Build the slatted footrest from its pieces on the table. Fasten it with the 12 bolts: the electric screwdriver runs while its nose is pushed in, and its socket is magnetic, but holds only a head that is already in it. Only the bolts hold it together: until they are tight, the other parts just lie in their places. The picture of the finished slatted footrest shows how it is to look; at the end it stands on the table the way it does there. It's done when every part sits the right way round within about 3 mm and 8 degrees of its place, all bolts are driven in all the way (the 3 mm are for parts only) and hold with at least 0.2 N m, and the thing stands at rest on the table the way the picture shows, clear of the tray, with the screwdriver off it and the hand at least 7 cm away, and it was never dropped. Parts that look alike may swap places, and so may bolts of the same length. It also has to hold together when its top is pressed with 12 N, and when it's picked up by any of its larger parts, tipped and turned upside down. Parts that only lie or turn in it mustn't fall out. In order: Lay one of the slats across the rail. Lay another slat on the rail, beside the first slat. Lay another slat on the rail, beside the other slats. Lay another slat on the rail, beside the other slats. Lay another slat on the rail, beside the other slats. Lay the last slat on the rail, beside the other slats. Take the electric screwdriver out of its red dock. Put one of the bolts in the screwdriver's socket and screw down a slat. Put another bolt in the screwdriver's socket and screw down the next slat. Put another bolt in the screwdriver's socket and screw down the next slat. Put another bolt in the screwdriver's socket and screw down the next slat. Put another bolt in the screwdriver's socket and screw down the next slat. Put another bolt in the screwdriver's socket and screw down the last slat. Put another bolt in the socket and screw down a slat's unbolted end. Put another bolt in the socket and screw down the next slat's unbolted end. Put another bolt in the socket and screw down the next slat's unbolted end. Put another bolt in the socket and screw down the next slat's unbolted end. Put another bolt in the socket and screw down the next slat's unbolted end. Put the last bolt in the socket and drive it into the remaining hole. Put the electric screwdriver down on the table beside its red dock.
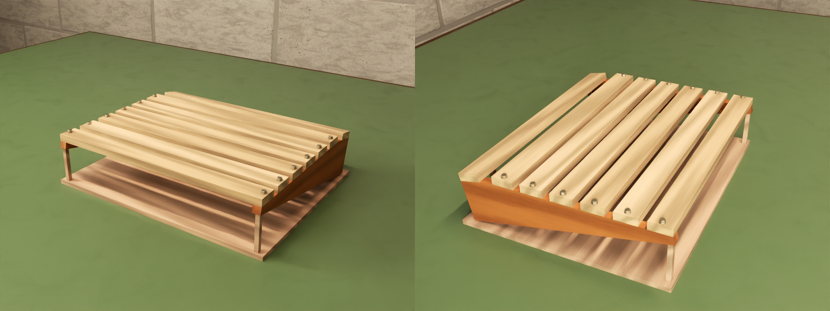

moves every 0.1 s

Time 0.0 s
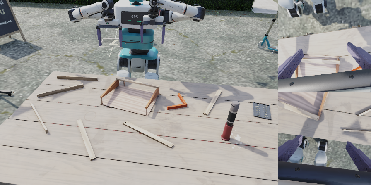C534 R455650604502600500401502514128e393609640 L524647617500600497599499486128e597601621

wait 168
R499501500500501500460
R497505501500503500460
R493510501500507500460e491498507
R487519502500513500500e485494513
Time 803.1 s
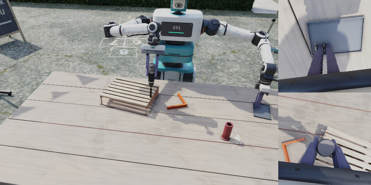C534 R520663527496593465401501513036e460618587 L688719532497600500470499405010e700636604

hold
R501506499 L500503500500500500490
hold
hold
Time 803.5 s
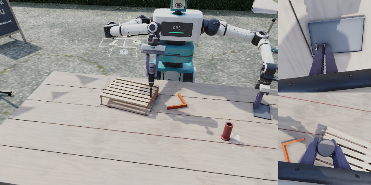C534 R520663527496593465401500513036e460618587 L688719532497600499470498405002e700636604

hold
hold
hold
hold
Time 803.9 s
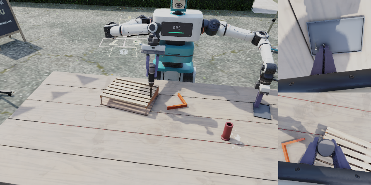C534 R520664527496593465401500513036e460618587 L688719532497600499470499404002e700636604

hold
R500505500
R500506500
hold
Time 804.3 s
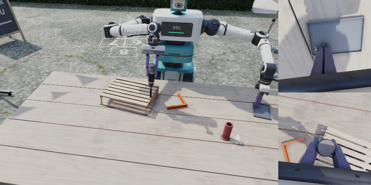C534 R520664527496593464401501513036e459618587 L688719532497600499470499405002e700636604

L500501499
L500495499
L498486500500501501500
L494473500500504502500
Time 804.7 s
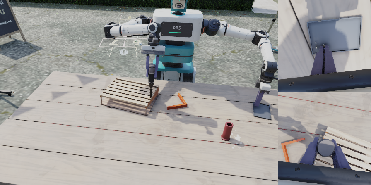C534 R520664527496593465401500513036e460618587 L688717532497600499470498405002e700635604

L485470500499510504500
L472480501497519508500
L462491502495526512500
L457496503494528513500
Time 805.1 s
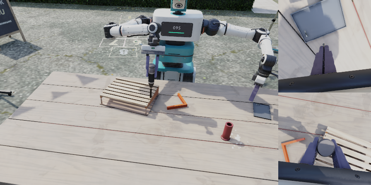C534 R520664527496593465401501513036e459619587 L674708532483598497442487419002e701632607

L457497504494528513500
L457498504494529514500
L457498504494529514500
R500505499 L456498504492528513500
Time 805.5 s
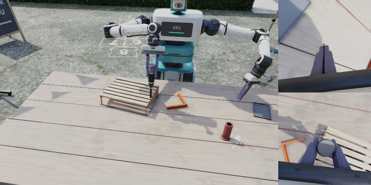C534 R520664527496593465401501512036e459619587 L656707534463593499419467452002e701632607

L456497503491527513500
L456497503490527514500
L456497504489527514500
R500506500 L455496504487526515500
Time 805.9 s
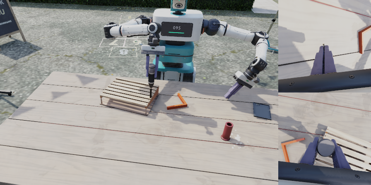C534 R520664526496594465401501513036e460619587 L636705535445584504416445494002e700636604

L455496504486525515500
R500505500 L455496504485523515500
L454495504484522516500
R500506500 L453496504482521516500e493514492
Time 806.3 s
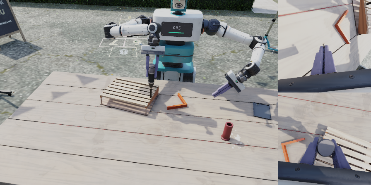C534 R520664527496593465401501513036e459619587 L616703537429570508436432536002e697643601

L453496504480520516500
L452495504479518516500
L451495505479517517500
L451495504478516517500
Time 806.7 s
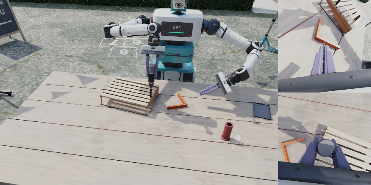C534 R520664527496593465401501513036e459619587 L597701539418556509463435567002e693651597

L452495504477514517500
L452494504476513517500
L452494504476512518500
L451495504476511518500
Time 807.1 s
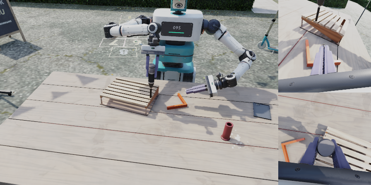C534 R520664527496593465401501513036e459619587 L574698541406534511498462593002e683665594

L452495504476510517500
L455495504478508516500
L463496504481506513500
L475498503487504509500
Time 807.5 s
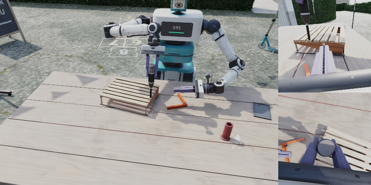C534 R520664527496593465401501513036e459619587 L556696543402516515514494599002e669679593

L486499502492503505500
L494500501
hold
hold
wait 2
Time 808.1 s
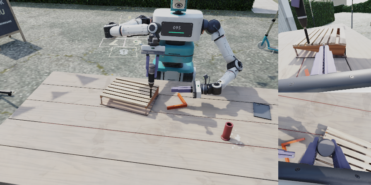C534 R520664527496593465401501513036e459619587 L553696543402514516516499599002e665682592

L500500499500500501500
hold
hold
hold
R500505499
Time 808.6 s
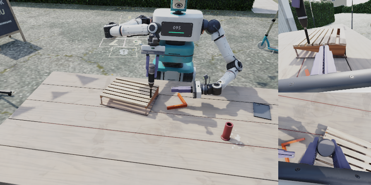C534 R520664527496593465401501513036e459619587 L553696543402513516516499599002e665682592

hold
R500504500500499499500
R499500501499495499500
R499496501499493498500
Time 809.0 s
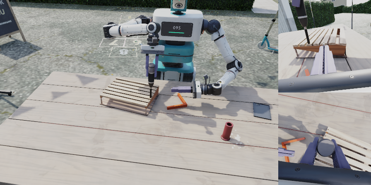C534 R520664527498593464400501510036e458619588 L553696543402513516516499599002e665682592

R499496500
R500496500
R500493500
R500491500
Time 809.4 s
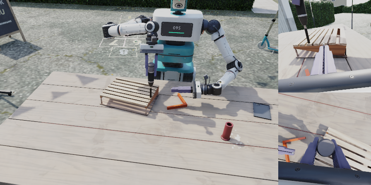C534 R520662527500593464400503506036e457618589 L553696543402513516516499599002e665682592

R500493499
R500497498
hold
hold
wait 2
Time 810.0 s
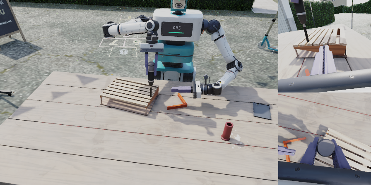C534 R520661526500593464400503506036e458618589 L553696543402514516516499599002e665682592

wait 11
R500497500
R500492501
R504487502500499500500
R516483506500497500500
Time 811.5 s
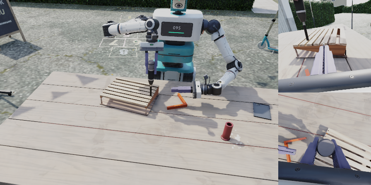C534 R520658526500593464400503506036e458617589 L553696543402514516516499599002e665682592

R528482511500496501500
R538484515500494501500
R545486518500493500500
R546486519500492500500
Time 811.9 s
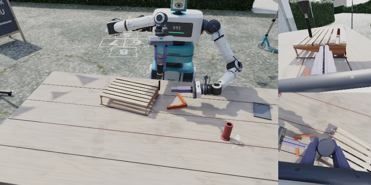C534 R533652532502593464400502499036e467612583 L553696543402513516516499599002e665682592

R544488518500493500500
R539492516500494500500e525483492
R531498513501495500500
R517504507
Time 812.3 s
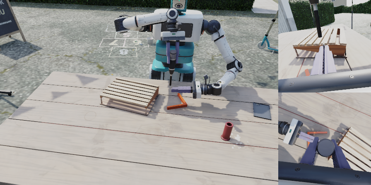C534 R553649540505594465401501488036e478606579 L553696543402513516516499599002e665682592

R506508503500498500500 L500500500
hold
R500501500
hold
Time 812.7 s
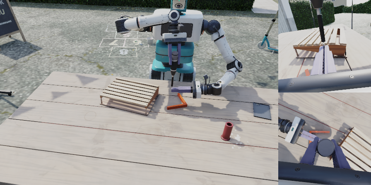C534 R554651540506594465401501487036e479607578 L553696543402514516516499599002e665682592

hold
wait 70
R500500500
R500503500
R500505501
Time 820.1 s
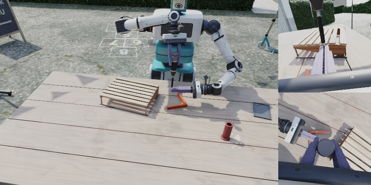C534 R554652540506594465401501487036e479607578 L553696543402514516516499599002e665682592

R500504501
R500503501
R499502501
L500498500
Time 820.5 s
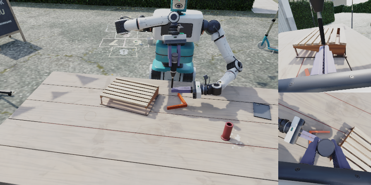C534 R554654540506593465401501487036e478608578 L553697543402514516516499599002e665682592

R501501500
R502502500
R501502501
R499503501
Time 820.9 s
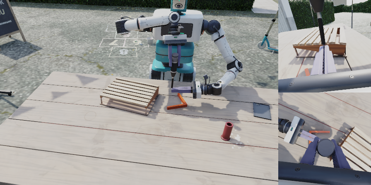C534 R554654540505593465401501487036e479608578 L554697543402514516516499599002e666682592

R498505501
R499506500
R501506499
hold
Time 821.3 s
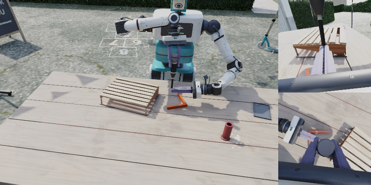C534 R554655540505593465401501487036e478609578 L553697543402515516516499599002e666682592

R499503499
R499503499
R500503498
hold
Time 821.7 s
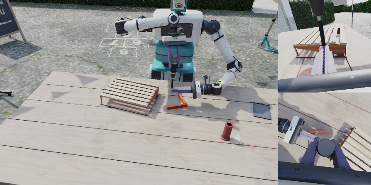C534 R554655540506594466401501486036e478609578 L553696543402514516516499599002e665682592

R501501500
R500499501
R499498501
R499498500
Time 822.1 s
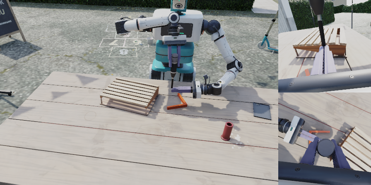C534 R554654540506594465401501486036e478609578 L553696543402514516516499599002e665682592

R500499500
R500500500e499497501
hold
hold
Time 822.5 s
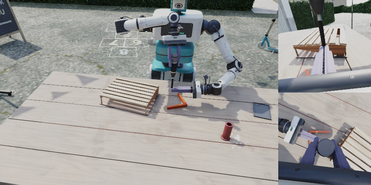C534 R554654540506594465401501487036e478608578 L553696543402514516516499599002e665682592

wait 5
L500500500500500500514
L500500500500500500508
hold
hold
hold
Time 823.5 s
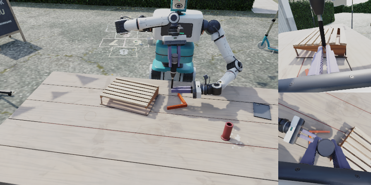C534 R554655540506594465401501487036e478608578 L553696543402514516516499599010e665682592

hold
R500498500
R500494500 L505499500
R499489500500501499500 L511499499
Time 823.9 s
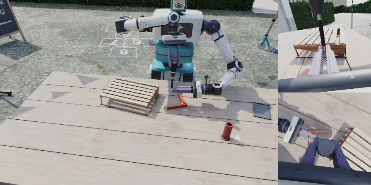C534 R554653540506594465401501487036e478608578 L555696543402514516516499599010e666682592

R493484496500503499500 L520499498500500498500
R485482491500506500500 L529499497499500496500
R473488484500511500500 L539501497497501492500
R463498478499515500500 L546505498496503488500
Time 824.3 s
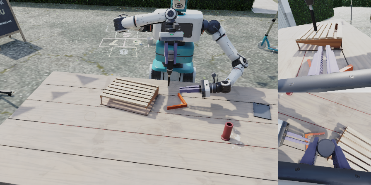C534 R548648536503594465400502496036e476605580 L566696542403521516516500599010e674677594

R456503475499517500500 L549506498496503485500
R455503475500517500500 L550505498496503485500
R456502476500517501500 L551505497496503485500
R458503476500517501500 L551505496495503484500
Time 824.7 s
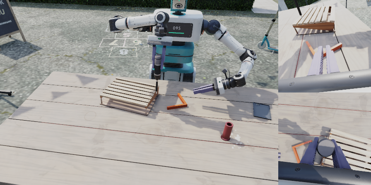C534 R526650523492594466403501525036e469607583 L591698541413545517521502598010e685665595

R464507479500515500500 L551506497495503484500
R472512484499511500500 L552505498495503484500e517471505
R484513491499506500500 L552505498496503484500
R494511497 L551505497496503484500
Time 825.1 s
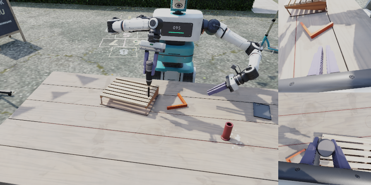C534 R515656517488594467408502538036e465610584 L613700540427566517525503597010e692653598

R499506500500501500500 L551505497496503484500
R501501500 L553504497495502484500
L553504498495502484500
L553504498495503484500
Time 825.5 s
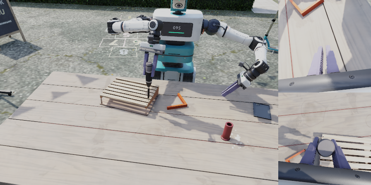C534 R515657517488594467408502539036e465611584 L636702539445583513529504596010e697644601

L553505497496503484500
L553505496496503484500
L553504496495503484500
L553503496495502484500
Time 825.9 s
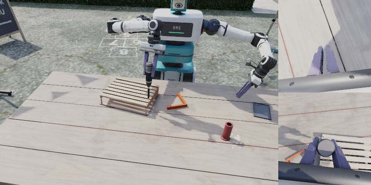C534 R515657517488594467408502539036e465611584 L659704537467594509534503594010e699638604

L553503497496502484500
L554503496496503484500
L555503496495503484500
L553503496495502484500
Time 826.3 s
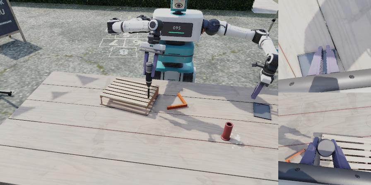C534 R515657517488594467408502539036e465611584 L680705536487599504538501593010e701634607

L545508497496502487500
L533515497497501490500
L519516498498501494500
L507513499
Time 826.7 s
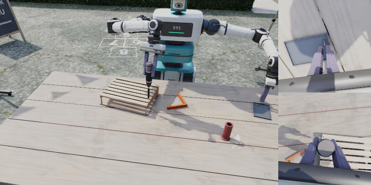C534 R515657517488594467408502539036e465611584 L694710535502600500540499592010e702632609

L501508500500500499500
hold
hold
hold
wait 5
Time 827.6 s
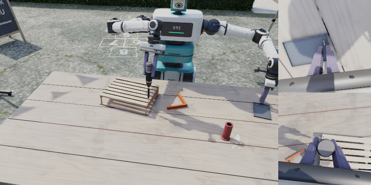C534 R515657517488594467408502539036e465611584 L695713535503600500540499592010e701633608

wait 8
R501500502
R501502502
R501503502
R501503502
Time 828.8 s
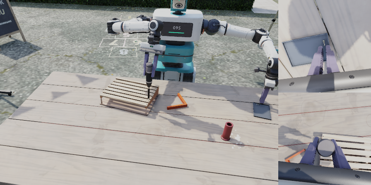C534 R516658518488594467408502539036e465611584 L695713535503600500540499592010e701633608

R501502502
R500502500
R501501500
R502500502
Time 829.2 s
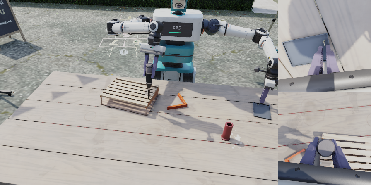C534 R516659518488594467408502539036e465612584 L695713535503600500540499592010e701633608

R501499502
R498499500
R499499499
R502499500
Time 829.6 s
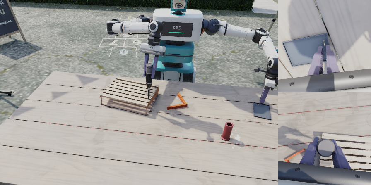C534 R516660518488594467408502539036e465612584 L695713535503600500540499592010e701633608

R502499501
R499499502
R499499500
R501499498
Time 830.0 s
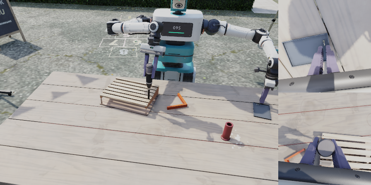C534 R516660518488594467408502539036e465612584 L695712535503600500540499592010e701633608

R501499500
R501499503
R500499503
R500500500
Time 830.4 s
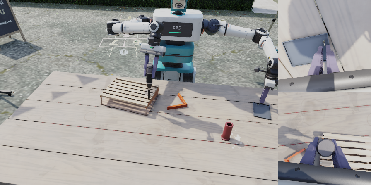C534 R516660519488594467408502539036e465612584 L695712535503600500540499592010e701633608

R500501499
R500502499
R500503500
R500504501
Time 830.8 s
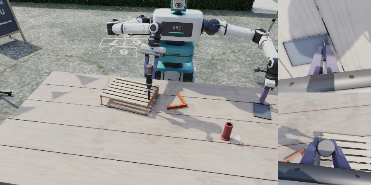C534 R516661518488594467408502539036e465613584 L695713535503600500540499592010e701633608

R500504501
R500505500
R500506500
R500499500
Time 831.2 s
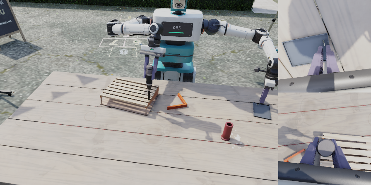C534 R516662518488594467408502539036e465613584 L695712535503600500540499592010e701633608

hold
hold
hold
hold
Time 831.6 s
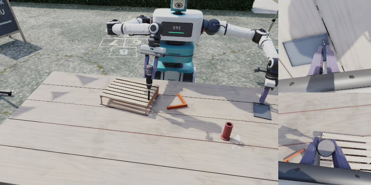C534 R516662518488594467408501539036e465613584 L695712535503600500540499592010e701633608

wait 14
R499502498
R500504498
R502504499
R503504501
